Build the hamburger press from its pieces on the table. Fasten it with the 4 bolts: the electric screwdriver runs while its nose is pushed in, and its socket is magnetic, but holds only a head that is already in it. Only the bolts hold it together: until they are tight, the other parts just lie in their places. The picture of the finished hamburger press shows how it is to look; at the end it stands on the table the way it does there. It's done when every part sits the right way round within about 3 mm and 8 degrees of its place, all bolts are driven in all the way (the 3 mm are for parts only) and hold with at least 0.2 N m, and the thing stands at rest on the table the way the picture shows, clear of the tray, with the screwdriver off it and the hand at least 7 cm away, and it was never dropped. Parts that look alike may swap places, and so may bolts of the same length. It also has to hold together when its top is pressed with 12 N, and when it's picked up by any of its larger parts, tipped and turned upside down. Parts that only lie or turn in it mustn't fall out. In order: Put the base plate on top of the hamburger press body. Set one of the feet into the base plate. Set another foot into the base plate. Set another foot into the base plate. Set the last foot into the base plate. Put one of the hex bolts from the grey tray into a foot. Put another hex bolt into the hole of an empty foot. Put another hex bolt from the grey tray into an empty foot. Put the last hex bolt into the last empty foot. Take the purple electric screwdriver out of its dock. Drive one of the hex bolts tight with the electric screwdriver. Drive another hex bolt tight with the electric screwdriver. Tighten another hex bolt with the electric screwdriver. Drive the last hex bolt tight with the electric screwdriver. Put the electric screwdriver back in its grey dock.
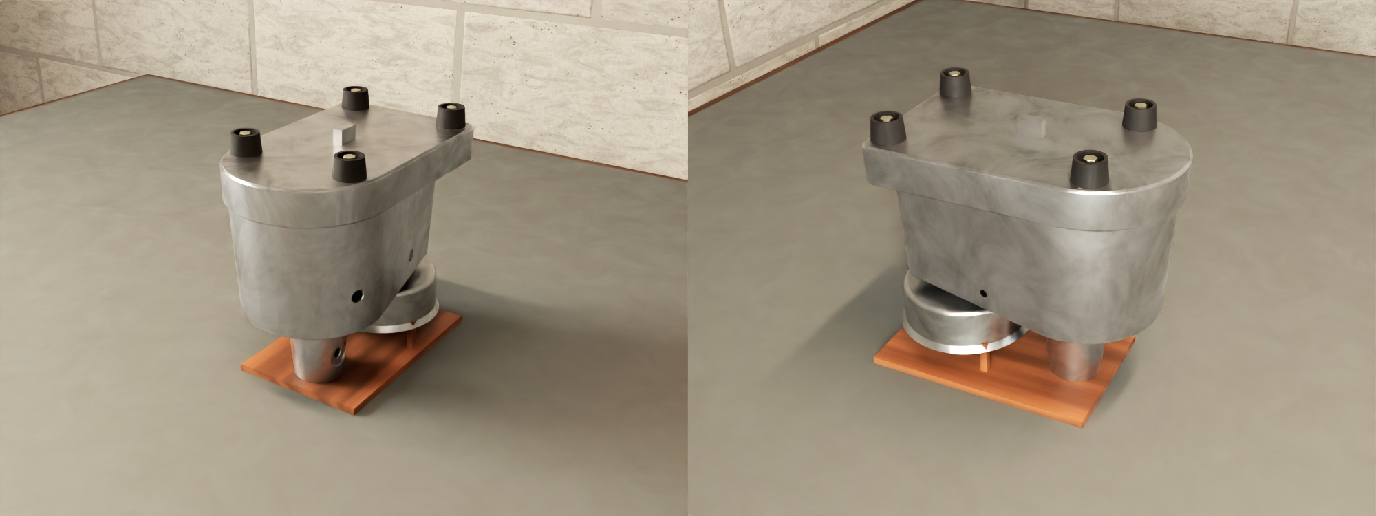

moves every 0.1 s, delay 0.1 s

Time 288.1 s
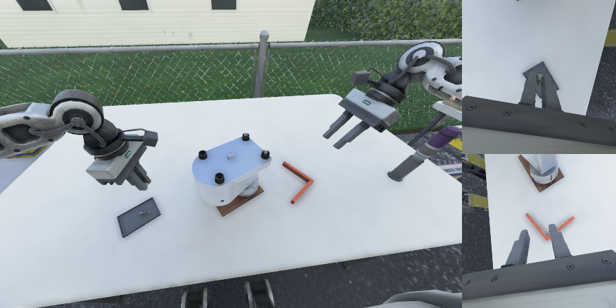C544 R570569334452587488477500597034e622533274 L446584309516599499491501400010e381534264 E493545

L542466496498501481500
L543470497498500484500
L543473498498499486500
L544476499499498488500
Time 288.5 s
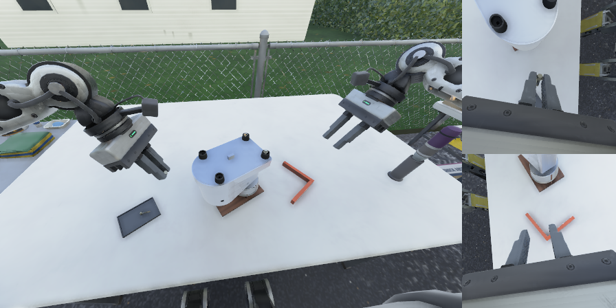C544 R570569334452587488477500597034e622533274 L464570307541591496490500401010e383533267 E493545

L544482499499498490500e515496520
L542489499499498493500
L536496499500497495500
L527501499
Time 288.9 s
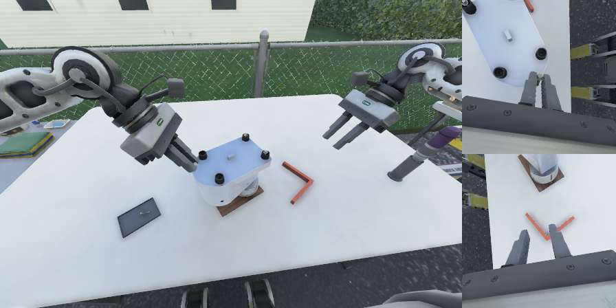C544 R570570334452587488477500597034e622533274 L483564307553585496493500400010e390532276 E493545

L517503499500499498500
L510504500
hold
hold
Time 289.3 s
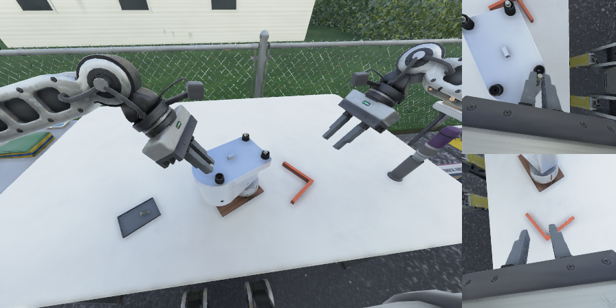C544 R570570334452587488477500597034e622533274 L490565306555584497495500400010e394533280 E493545

hold
hold
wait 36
L502501499501500500500
L509502499502500500500
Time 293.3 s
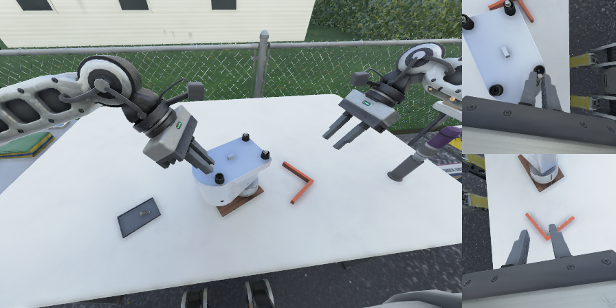C544 R570570334452587488477500597034e622533274 L490565306555584497495500400010e394533280 E493545

L516504498503500500500
L516505498503499500500
L512506499
L506506500
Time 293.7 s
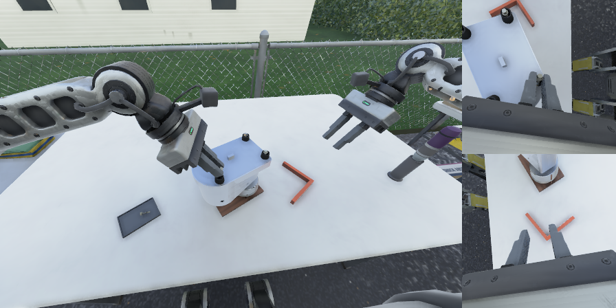C544 R570570334452587488477500597034e622533274 L495567306555584501495504400010e397533283 E493545

L502505501
L500504500
L500504500
L501503501
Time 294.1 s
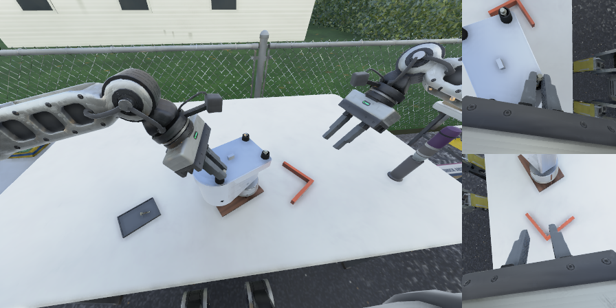C544 R570570334452587488477500597034e622533274 L496569306555584501495504400010e398534284 E493545

L501501502
L501501501
hold
L501501498
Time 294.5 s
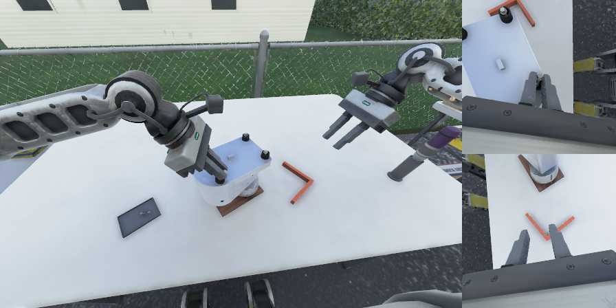C544 R570570334452587488477500597034e622533274 L497569306555584501495504400010e399535284 E493545

L500501496500501498500
L499500497499501491500
L498499499499501484500
L497499501499500481500
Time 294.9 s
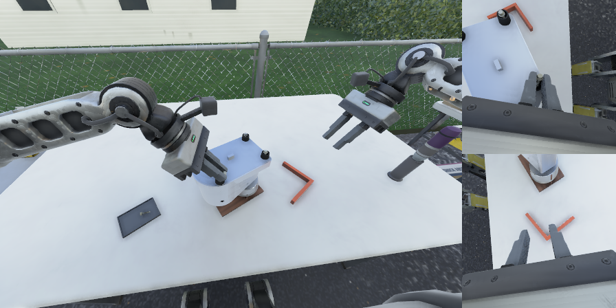C544 R570570334452587488477500597034e622533274 L497569305562578500495504400010e396537282 E493545

L497499502499500481500
L496500502499501481500
L496501502499501481500
L496501501499500481500
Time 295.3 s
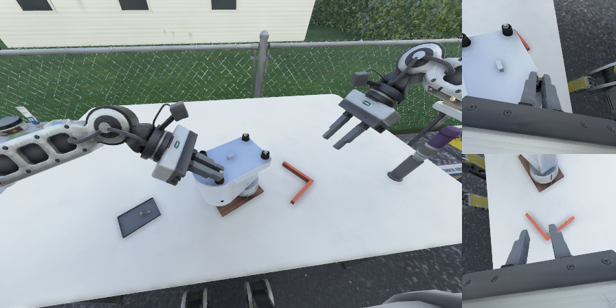C544 R570570334452587488477500597034e622533274 L495569306582557498495504400010e389547272 E493545

L497501500499500483500
L498501501499500491500
L499501501500500498500
hold
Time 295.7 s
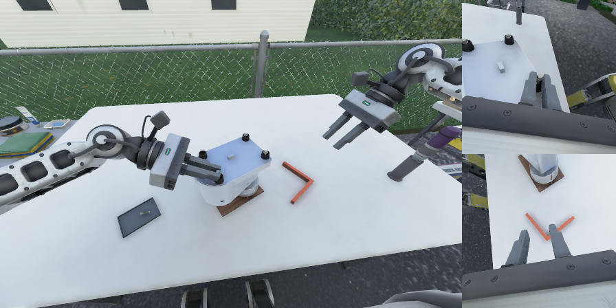C544 R570570334452587488477500597034e622533274 L494569306592540497496504400010e387555264 E493545

hold
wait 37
L501501500
L501501500500501500500
hold
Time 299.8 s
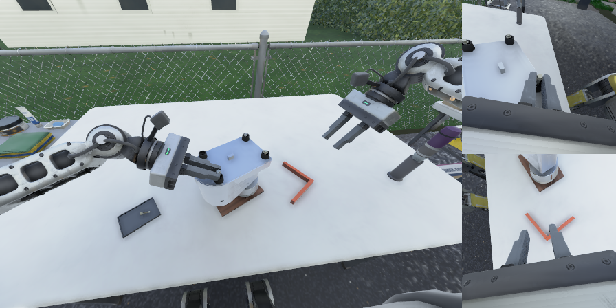C544 R570570334452587488477500597034e623533274 L494569306592540498496504400010e387555264 E493545

L501501500500500501514
L501501500500500501507
hold
hold
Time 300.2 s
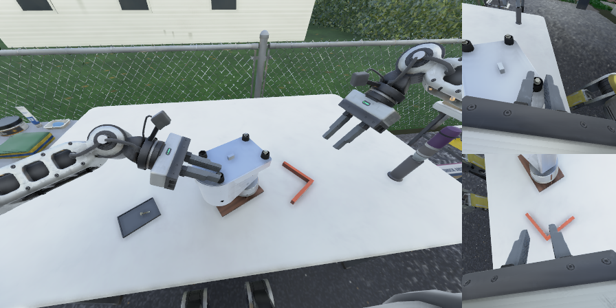C544 R570570334452587488477500597034e622533274 L494569306592540497495504400017e387555264 E493545

L500501500
hold
hold
hold
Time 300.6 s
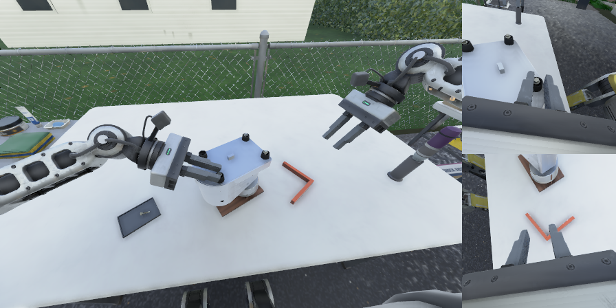C544 R570570334452587488477500597034e622533274 L494569306592540497495504400017e387555264 E493545

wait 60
L498499500
L496496500
L492492502499497502500
L488490504498492505500
L484490506497486508500
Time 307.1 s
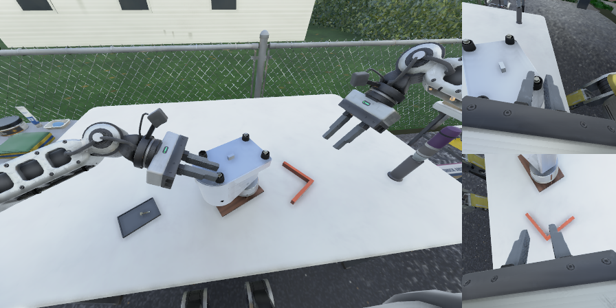C544 R570570334452587488477500597034e622533274 L492568306591541498497503400017e386554263 E493545

L480492508496481511500
L477497510496476513500
L475502511495472515500
L475506511493470515500
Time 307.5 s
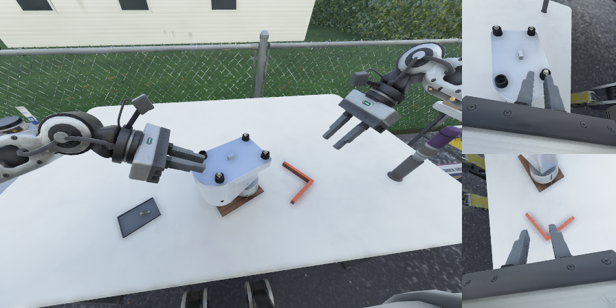C544 R570570334452587488477500597034e622533274 L484565310581555520524500403017e380543259 E493545

L475509510492469515500e500484506
L475510508490468514500
L475511506489467512500
L475512504488468510500
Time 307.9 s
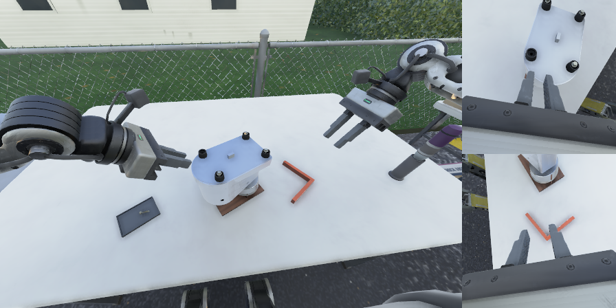C544 R570568334452587488477500597034e622532274 L473566314551574543565499424017e379535260 E493545

L476514502487468509500
L477514500486468508500
L478514498486468506500
L478514497486468503500
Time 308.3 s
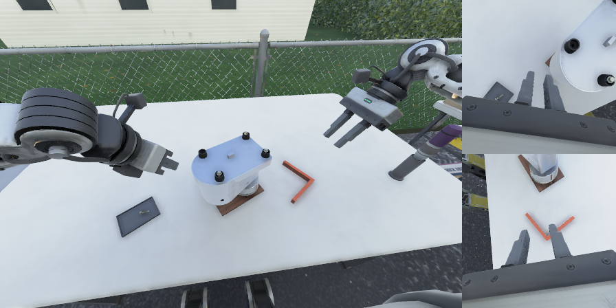C544 R570568334452587488477500597034e622532274 L462572315519588545593499463017e384533268 E493545

L479515496485467502500e507499509
Re500499499 L480516494485467500500
L481516494486467499500
L482516494487468497500
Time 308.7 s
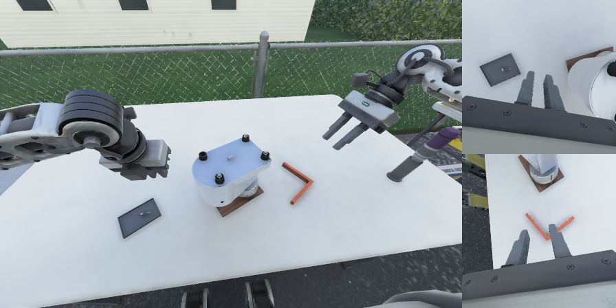C544 R570570334452587488477500597034e622533274 L453581313498596528599499512017e387536272 E493545

L483514494489468495500
L484515493489468494500e493504490
L485515494490468493500
L485515494491467492500
